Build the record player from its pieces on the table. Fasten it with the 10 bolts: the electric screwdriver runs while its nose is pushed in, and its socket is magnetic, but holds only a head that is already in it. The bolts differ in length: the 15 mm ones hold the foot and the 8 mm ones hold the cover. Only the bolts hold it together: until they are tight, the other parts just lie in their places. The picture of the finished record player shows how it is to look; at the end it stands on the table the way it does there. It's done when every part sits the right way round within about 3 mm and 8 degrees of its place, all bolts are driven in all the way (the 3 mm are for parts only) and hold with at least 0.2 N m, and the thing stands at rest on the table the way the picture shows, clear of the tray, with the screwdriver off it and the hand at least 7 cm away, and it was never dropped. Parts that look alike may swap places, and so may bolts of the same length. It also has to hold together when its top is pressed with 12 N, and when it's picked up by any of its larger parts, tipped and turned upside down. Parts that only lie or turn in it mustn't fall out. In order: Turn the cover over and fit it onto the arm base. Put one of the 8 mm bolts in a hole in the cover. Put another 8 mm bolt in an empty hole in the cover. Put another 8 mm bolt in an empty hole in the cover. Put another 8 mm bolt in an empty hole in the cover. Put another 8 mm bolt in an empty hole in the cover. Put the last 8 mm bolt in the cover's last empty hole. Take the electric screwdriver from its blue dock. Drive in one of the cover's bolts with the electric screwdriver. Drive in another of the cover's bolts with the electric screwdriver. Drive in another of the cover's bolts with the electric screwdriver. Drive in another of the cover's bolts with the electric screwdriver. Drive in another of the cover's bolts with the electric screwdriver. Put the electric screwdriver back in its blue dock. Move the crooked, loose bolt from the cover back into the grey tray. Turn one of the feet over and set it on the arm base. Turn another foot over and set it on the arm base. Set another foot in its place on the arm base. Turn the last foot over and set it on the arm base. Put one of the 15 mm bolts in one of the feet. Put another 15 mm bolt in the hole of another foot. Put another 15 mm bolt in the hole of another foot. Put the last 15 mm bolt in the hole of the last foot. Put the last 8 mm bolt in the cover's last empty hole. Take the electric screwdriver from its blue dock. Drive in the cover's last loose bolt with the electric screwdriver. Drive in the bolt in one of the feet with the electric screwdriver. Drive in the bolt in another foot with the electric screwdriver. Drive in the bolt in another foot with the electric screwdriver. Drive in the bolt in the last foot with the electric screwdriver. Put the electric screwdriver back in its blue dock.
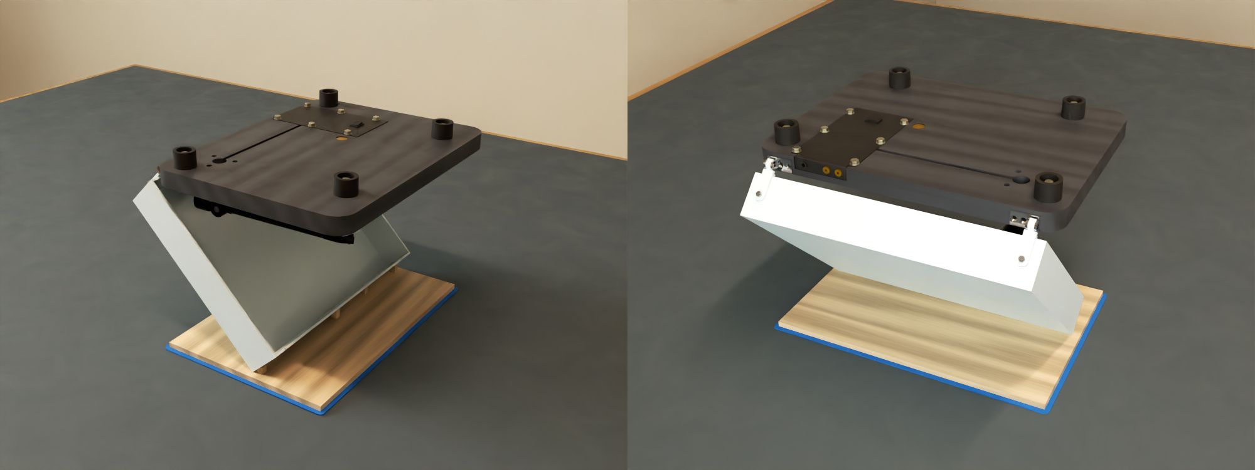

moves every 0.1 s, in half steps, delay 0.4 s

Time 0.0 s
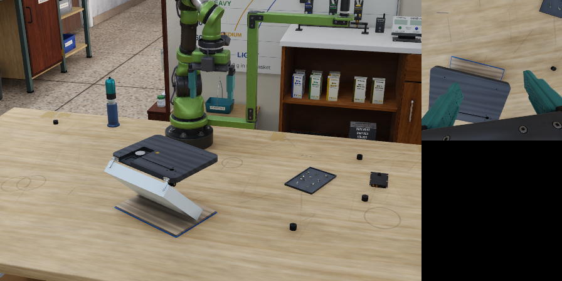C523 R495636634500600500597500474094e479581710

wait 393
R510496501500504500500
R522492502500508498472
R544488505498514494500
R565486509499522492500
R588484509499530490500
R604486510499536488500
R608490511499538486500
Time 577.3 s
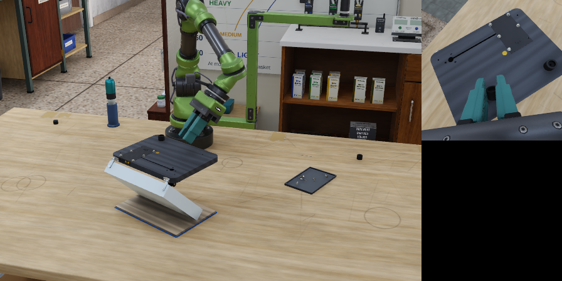C523 R477659615438572470455499589017e479586697

R533510495474500550500
R526514496479500540500
R518516497486500527500
R510512499493500517500
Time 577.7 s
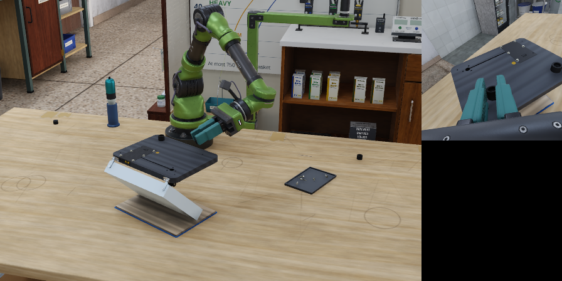C523 R484658613415531458455500589017e493592689

R504506498
hold
hold
hold
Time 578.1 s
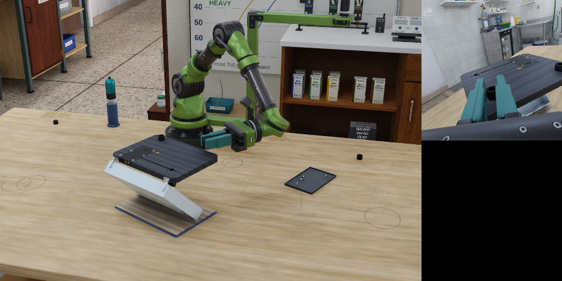C523 R489661612411502455455500590017e508604683

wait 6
R498502500
R492506497
R487510493
R485512493e489506487
R488514495
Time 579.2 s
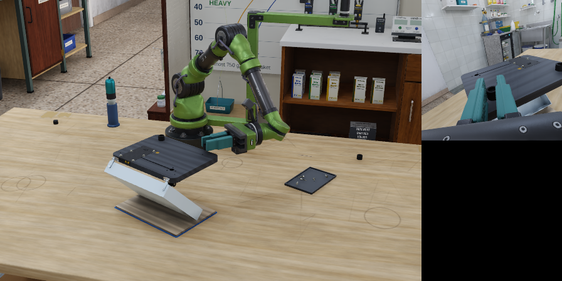C523 R490661612410500455455500590017e510605682

R494510498
R498506498
hold
hold
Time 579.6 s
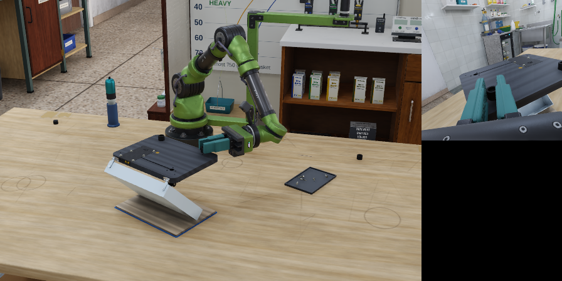C523 R487663611410500455455500590017e508606680

hold
hold
hold
R500502500500500500515
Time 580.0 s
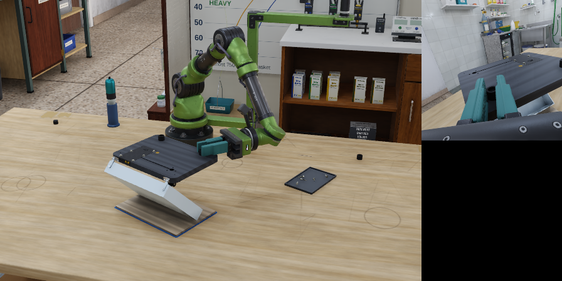C523 R487664611410500456456500590017e508607679

R500502500500500500509
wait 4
R502492500
R508480503
R517472507
R529470514
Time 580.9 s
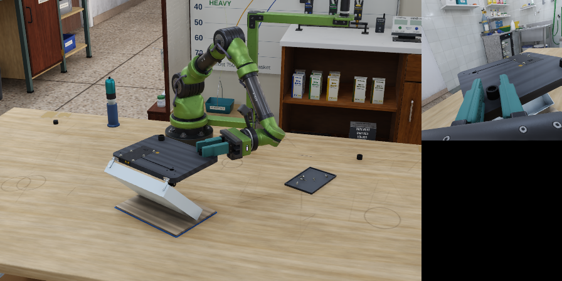C523 R486665611410500456456500590026e508607679

R529478514
R515490507
R504498500500500500500
hold
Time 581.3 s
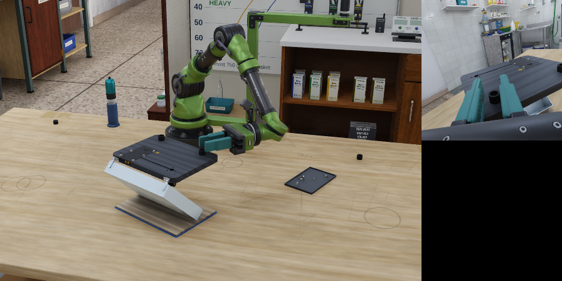C523 R489660612410500455455500590026e508605681

hold
hold
hold
hold
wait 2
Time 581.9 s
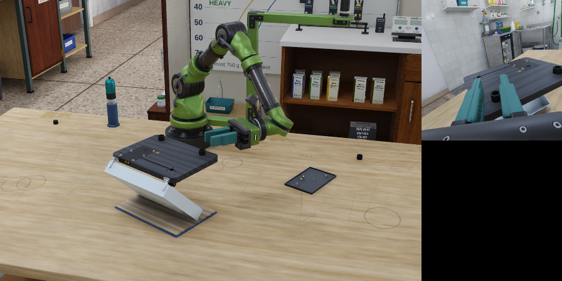C523 R492658613411500455455500589026e510604684

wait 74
R502500502
R509500507504500496500
R519500516509502493508
R538504527515502487500
R555508538522504482500
R572516548530506476500e499492510
R586522555534506471500e496498500
R590524559534504471500
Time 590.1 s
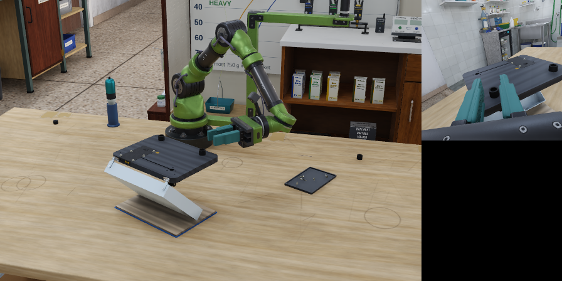C523 R495658616410505456456497590027e510603685

R591524561534502471500
R589524563534500471500
R587524561532500470500e506510494
R588526559530500470500
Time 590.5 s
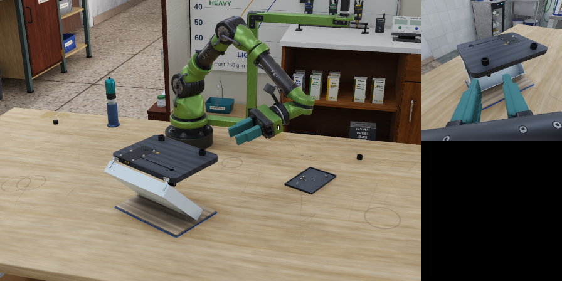C523 R512662626412531463458486589034e510602687

R588528557530500470500e509518485
R592528559529498468500
R591526561529496468500
R593524564527496468500
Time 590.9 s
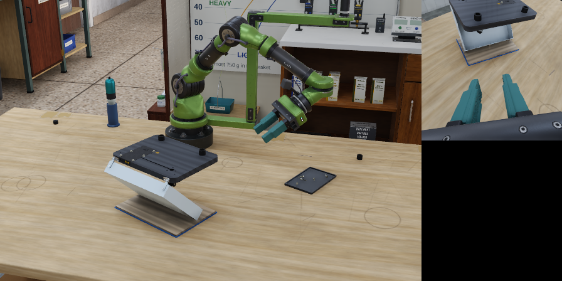C523 R531667640422557475453474584034e512603688

R593524562527496468500
R593528562525494468500
R596528560525492468500
R596528560523494466500e517534483
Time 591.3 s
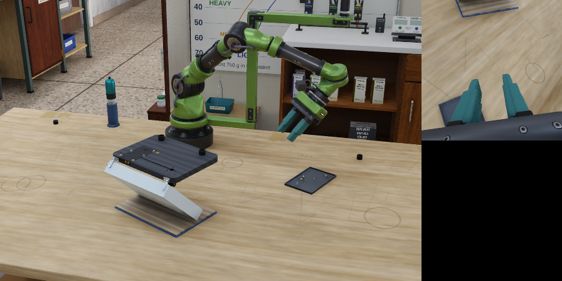C523 R551673653438578488444468577034e516607686

R593528562523494464500
R593530562521494464500
R593530564521492464500
R593528562519492463500
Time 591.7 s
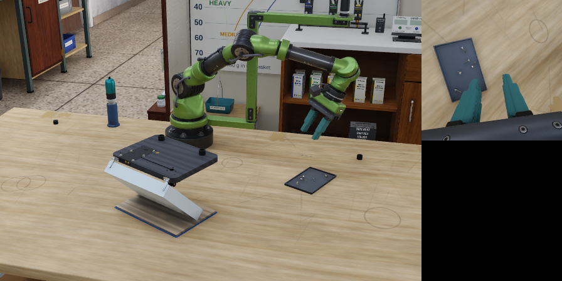C523 R572678667458591502433468567034e520612684

R594528558519492461500
R596528558517492461500
R594526556517492461500
R582526549513494467500
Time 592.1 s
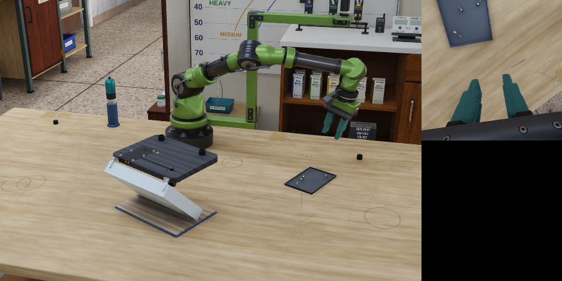C523 R592684681483597516423477559034e524619682

R567526537510496473500e516542495
R548522526508498481500
R529516514503500488500
R513508507500500494500
